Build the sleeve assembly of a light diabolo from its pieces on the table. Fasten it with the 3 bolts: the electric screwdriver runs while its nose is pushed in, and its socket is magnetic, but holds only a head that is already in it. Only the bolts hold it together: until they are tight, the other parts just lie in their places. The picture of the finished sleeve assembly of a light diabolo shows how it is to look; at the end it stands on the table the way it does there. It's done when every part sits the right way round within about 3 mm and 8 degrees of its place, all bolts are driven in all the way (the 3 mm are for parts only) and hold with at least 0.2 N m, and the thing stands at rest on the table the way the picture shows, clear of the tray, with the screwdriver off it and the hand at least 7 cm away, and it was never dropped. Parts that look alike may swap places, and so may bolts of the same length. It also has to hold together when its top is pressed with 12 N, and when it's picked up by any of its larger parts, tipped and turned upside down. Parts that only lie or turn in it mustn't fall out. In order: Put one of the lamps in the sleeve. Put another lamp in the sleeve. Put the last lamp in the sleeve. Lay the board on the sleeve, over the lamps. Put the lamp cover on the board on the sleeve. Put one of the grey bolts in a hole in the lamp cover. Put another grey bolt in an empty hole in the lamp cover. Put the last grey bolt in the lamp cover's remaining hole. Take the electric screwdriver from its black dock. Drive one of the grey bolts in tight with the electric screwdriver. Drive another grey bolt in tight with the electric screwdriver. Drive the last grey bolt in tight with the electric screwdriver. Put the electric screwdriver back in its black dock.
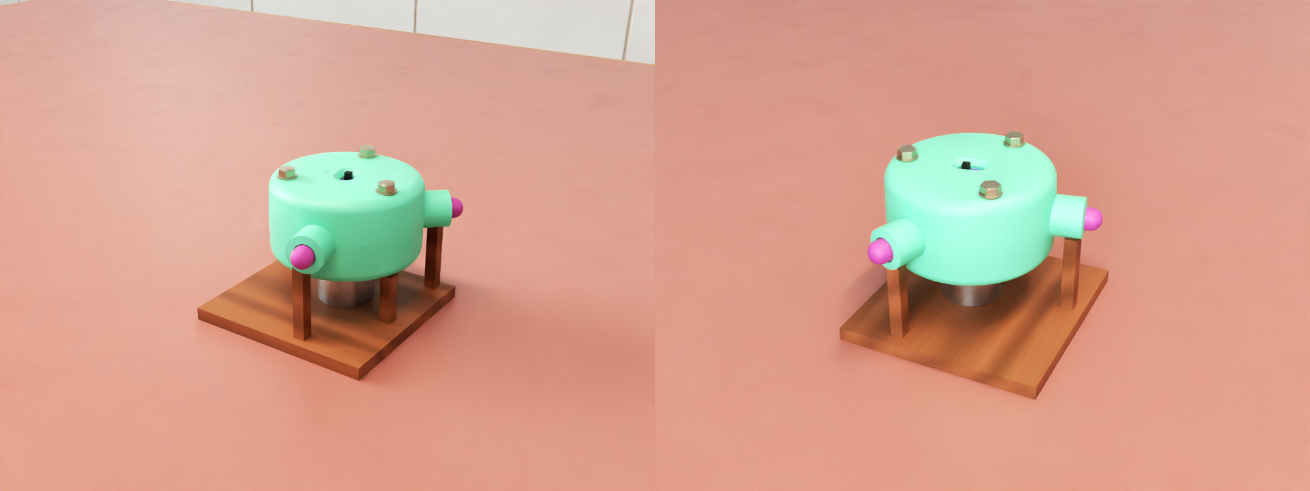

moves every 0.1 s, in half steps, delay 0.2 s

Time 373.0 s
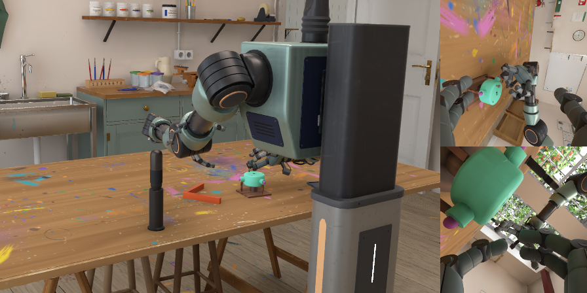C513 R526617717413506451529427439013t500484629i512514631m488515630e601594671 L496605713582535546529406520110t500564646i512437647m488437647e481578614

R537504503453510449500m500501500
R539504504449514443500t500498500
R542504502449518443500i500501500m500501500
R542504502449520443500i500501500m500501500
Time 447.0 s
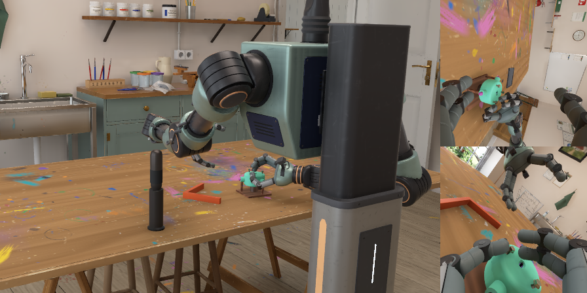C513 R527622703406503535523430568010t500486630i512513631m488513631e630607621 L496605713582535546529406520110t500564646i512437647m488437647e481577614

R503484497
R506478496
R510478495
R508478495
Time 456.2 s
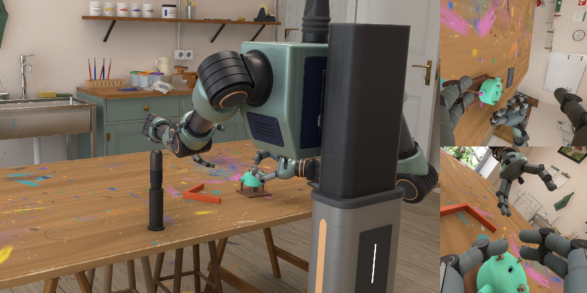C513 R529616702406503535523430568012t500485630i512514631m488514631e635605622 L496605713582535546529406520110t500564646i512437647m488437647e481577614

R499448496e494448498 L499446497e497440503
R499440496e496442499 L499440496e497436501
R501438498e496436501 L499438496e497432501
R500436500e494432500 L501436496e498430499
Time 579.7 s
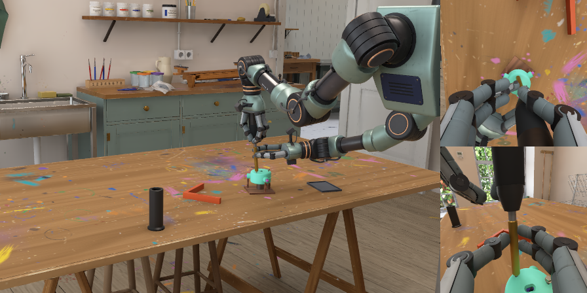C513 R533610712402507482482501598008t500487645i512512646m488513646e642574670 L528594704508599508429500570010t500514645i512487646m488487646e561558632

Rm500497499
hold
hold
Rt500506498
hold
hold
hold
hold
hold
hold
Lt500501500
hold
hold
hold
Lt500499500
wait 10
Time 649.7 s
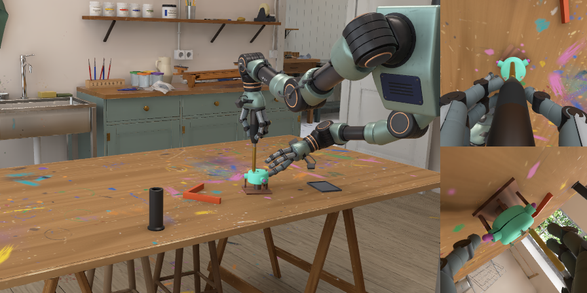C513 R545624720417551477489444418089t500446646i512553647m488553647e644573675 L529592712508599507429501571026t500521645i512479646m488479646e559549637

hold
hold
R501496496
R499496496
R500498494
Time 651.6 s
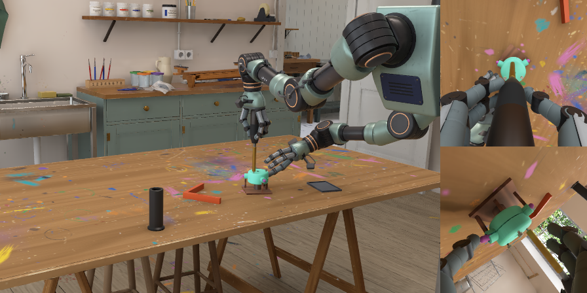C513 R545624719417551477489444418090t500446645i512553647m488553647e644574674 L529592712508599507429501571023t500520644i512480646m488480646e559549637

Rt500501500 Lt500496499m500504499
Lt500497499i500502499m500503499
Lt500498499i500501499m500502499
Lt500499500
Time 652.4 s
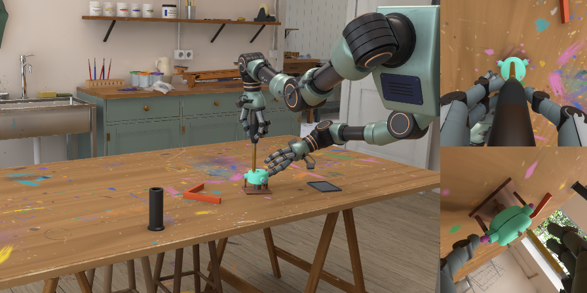C513 R545624719417551477489444418090t500446645i512553647m488553647e644574674 L529592712508599507429500571025t500521645i512480646m488479646e559549637

Lm500504499
hold
Lm500503500
Lt500497499i500501500
hold
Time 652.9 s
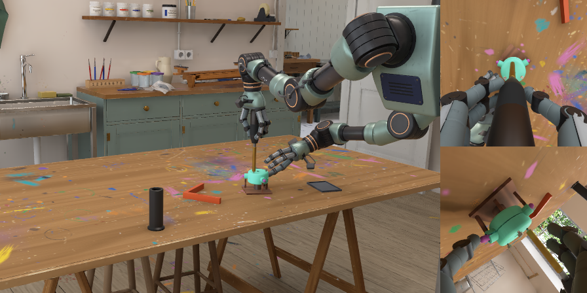C513 R545624719417551477489444418090t500446645i512553647m488553647e644574674 L529592712508599507429501571024t500520645i512480646m488479646e559549637

L501498496t500498499m500502499
Lt500499500i500501500
Lm500501500
R501496498
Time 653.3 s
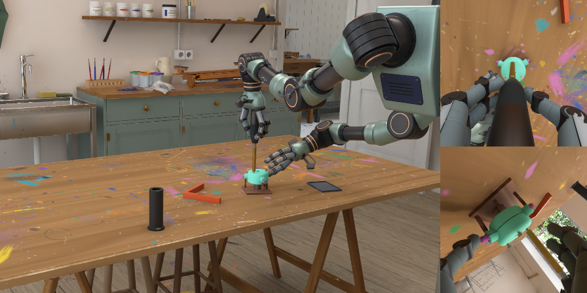C513 R545624719417551477489444418089t500446645i512553647m488553647e644574674 L529592712508599507429501571023t500520645i512480647m488479647e559549637

hold
hold
Lt500501500
hold
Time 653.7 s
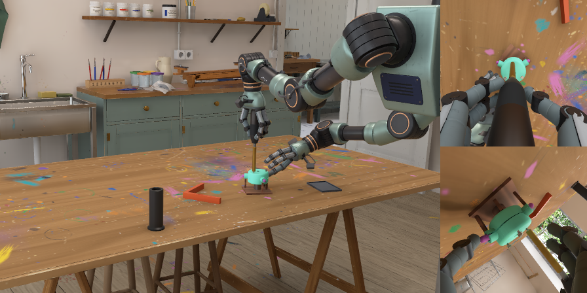C513 R545623719417551477489444418089t500446645i512553647m488553647e644574674 L529592712508599507429501571024t500520645i512480647m488479647e559549637

hold
hold
hold
hold
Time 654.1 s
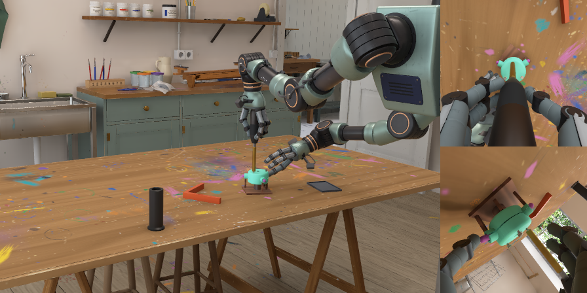C513 R545623719417551477489444418089t500446645i512553647m488553647e644574674 L529592712508599507429501571025t500522645i512480647m488480647e559549637

hold
Rt500500501
Rt500500501
Rt500499500
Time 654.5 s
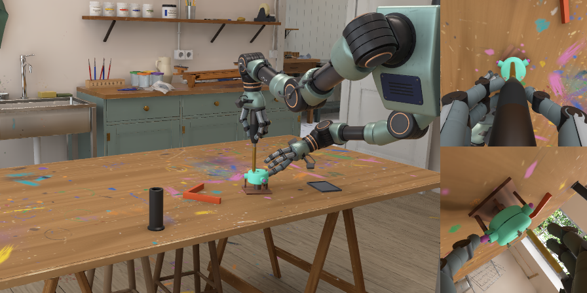C513 R545623719417551477489444418089t500446645i512553647m488553647e644574674 L529592712508599507429501571025t500522645i512480647m488480647e559549637

Rt500500499
hold
hold
hold
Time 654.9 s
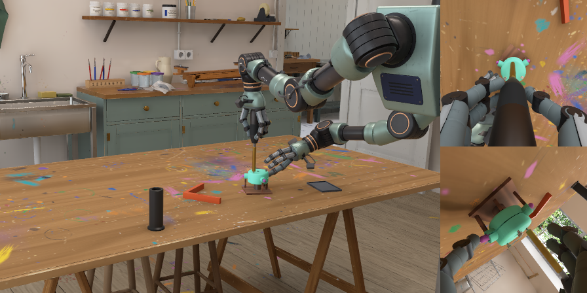C513 R545623719417551477489444418090t500445645i512553647m488553647e644574674 L529592712508599507429501571025t500522645i512480647m488480647e559549637

hold
hold
hold
hold
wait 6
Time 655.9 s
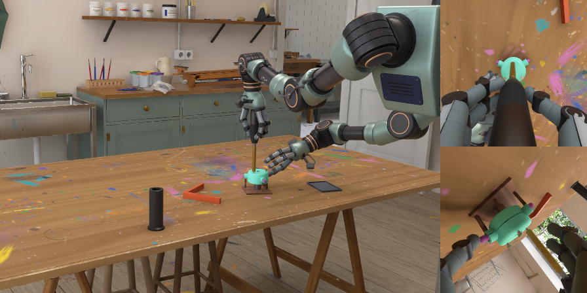C513 R544623719417551477489444418090t500446645i512553647m488553647e644574674 L529592712508599507429501571025t500522645i512480647m488480647e559549637

hold
R501498496
hold
hold
R501496496
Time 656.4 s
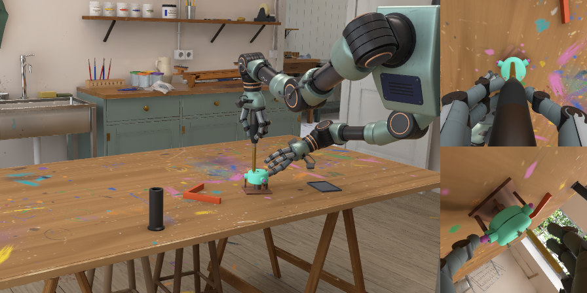C513 R545624719417551477489444418090t500445645i512553647m488553647e644574674 L529592712508599507429501571025t500522645i512480647m488480647e559549637

hold
R499498496
R499498496
Rt500501501
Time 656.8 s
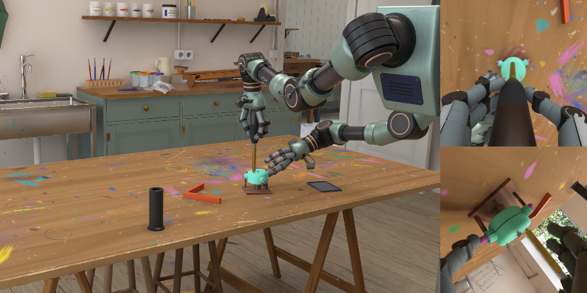C513 R545623719417551477489444418090t500445645i512553647m488553647e644574673 L529592712508599507429501571025t500522645i512480647m488480647e559549637

hold
hold
R499496497
Rt500502500
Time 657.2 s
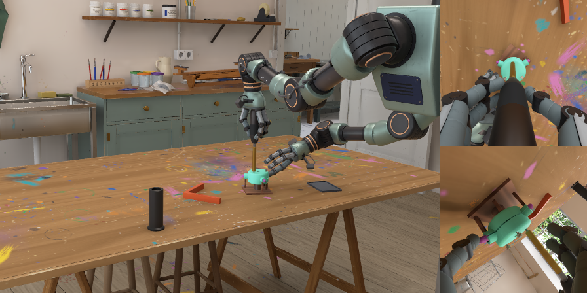C513 R544624719417551477489445418090t500445646i512553647m488553647e644574673 L529592712508599507429501571025t500522645i512480647m488480647e559549637

R499496497
hold
Rt500502500
hold
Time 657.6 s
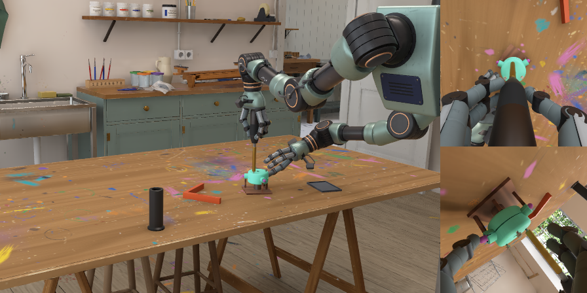C513 R544623719417551477489444418090t500446646i512553647m488553647e644574673 L529592712508599507429501571025t500522645i512480647m488480647e559549637

hold
hold
hold
hold
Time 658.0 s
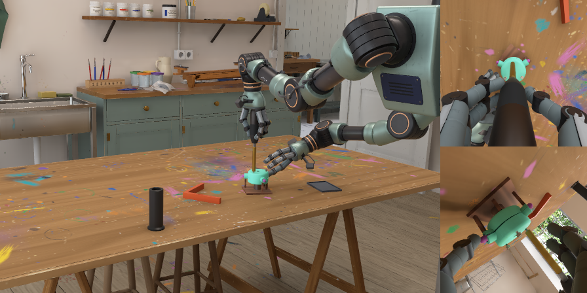C513 R544623719417551477489444418089t500446646i512553647m488553647e644574673 L529592712508599507429501571025t500522645i512480647m488480647e559549637

hold
hold
hold
hold
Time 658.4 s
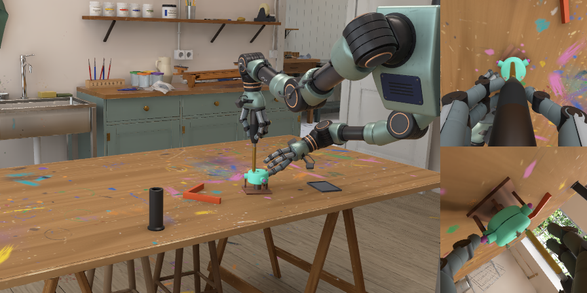C513 R544623719417551477489444418089t500446646i512553647m488553647e644574673 L529592712508599507429501571025t500522645i512480647m488480647e559549637

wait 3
Rt500501500
Rt500501500
Rt500500499
Rt500499500
hold
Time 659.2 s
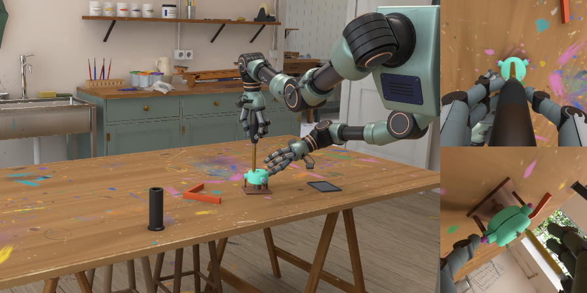C513 R544623719417551477489444418089t500447646i512553647m488553647e644574673 L529592712508599507429501571025t500522645i512480647m488480647e559549637

hold
hold
hold
hold
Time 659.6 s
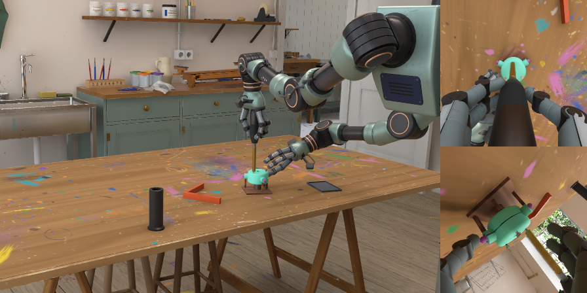C513 R544623719417551477489444418090t500445645i512553647m488553647e644574673 L529592712508599507429501571025t500522645i512480647m488480647e559549637

hold
hold
hold
hold
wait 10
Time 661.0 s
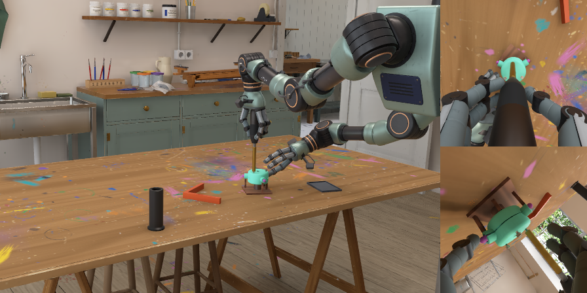C513 R544623719417551477489444418090t500445645i512553647m488553647e644574673 L529592712508599507429501571025t500522645i512480647m488480647e559549637

hold
hold
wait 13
R501496496
hold
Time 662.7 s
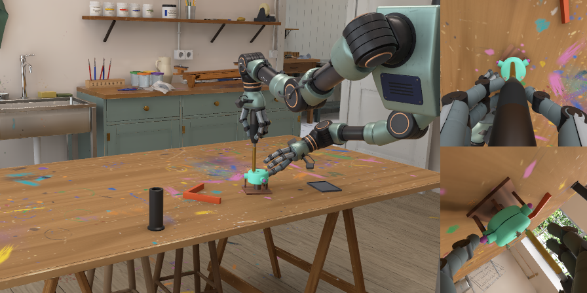C513 R544623719417551477489444418090t500445645i512553647m488553647e644574673 L529592712508599507429501571025t500522645i512480647m488480647e559549637

hold
R499498496
Rt500501500
hold
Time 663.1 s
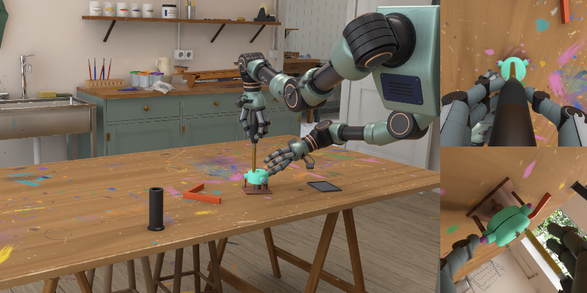C513 R544623719417551477489444418090t500445645i512553647m488553647e644574673 L529592712508599507429501571025t500522645i512480647m488480647e559549637

hold
hold
Rt500502500
R501498496
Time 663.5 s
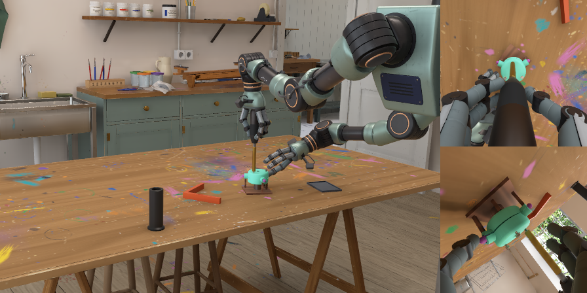C513 R544623718417551477489445418090t500445645i512553647m488553647e644574673 L529592712508599507429501571025t500522645i512480647m488480647e559549637

hold
hold
hold
R501498498
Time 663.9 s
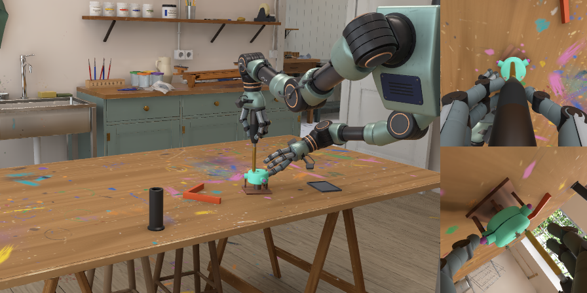C513 R544623718417551477489445418090t500446645i512553647m488553647e644574673 L529592712508599507429501571025t500522645i512480647m488480647e559549637

hold
hold
hold
Rt500501501
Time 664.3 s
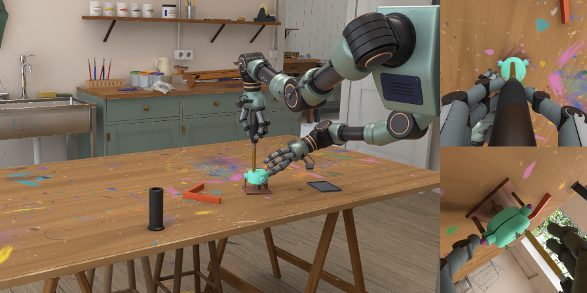C513 R544624718417551477489444418089t500446645i512553647m488553647e644574673 L529592712508599507429501571025t500522645i512480647m488480647e559549637

hold
hold
hold
Rt500501500
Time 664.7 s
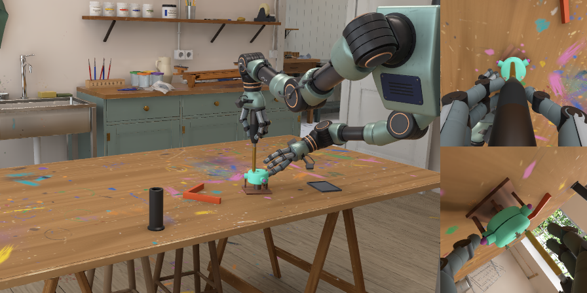C513 R544624718417551477489444418089t500446646i512553647m488553647e644574673 L529592712508599507429501571025t500522645i512480647m488480647e559549637

hold
hold
hold
hold
Rt500500499
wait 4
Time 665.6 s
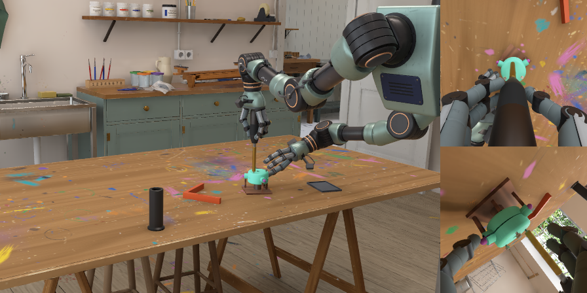C513 R544624718417551477489444418089t500446645i512553647m488553647e644574673 L529592712508599507429501571025t500522645i512480647m488480647e559549637

hold
hold
hold
hold
Rt500500501
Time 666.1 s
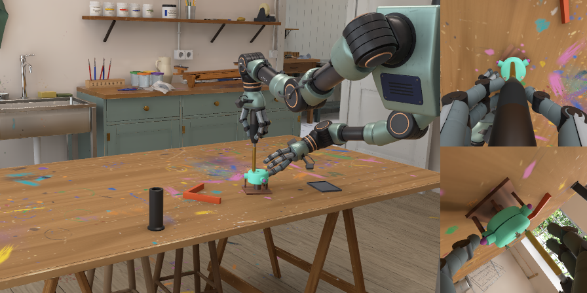C513 R544624718417551477489444418089t500446645i512553647m488553647e643574673 L529592712508599507429501571025t500522645i512480647m488480647e559549637

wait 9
Rt500501500
hold
hold
hold
hold
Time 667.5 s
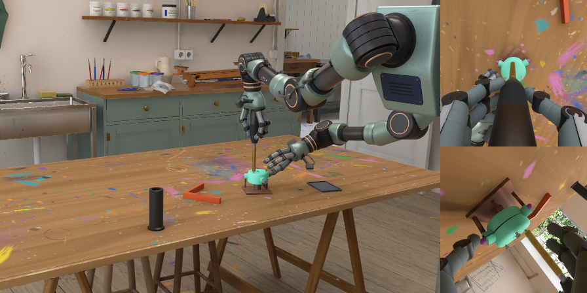C513 R544624718417551477489444418089t500446646i512553647m488553647e644574673 L529592712508599507429501571025t500522645i512480647m488480647e559549637

Rt500500499
hold
hold
hold
hold
Rt500500501
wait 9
R501498496
hold
R501498496
R501498496
hold
R501500498
hold
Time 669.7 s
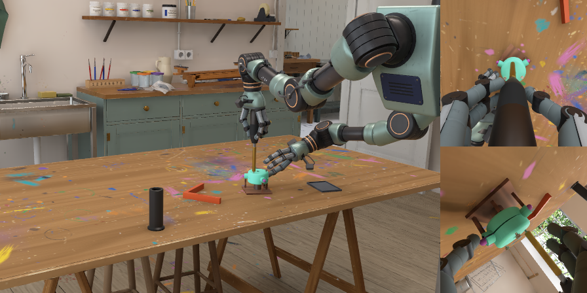C513 R544624718417551477489444418090t500445646i512553647m488553647e644574673 L529592712508599507429501571025t500522645i512480647m488480647e559549637

hold
R501500498
hold
R501500498
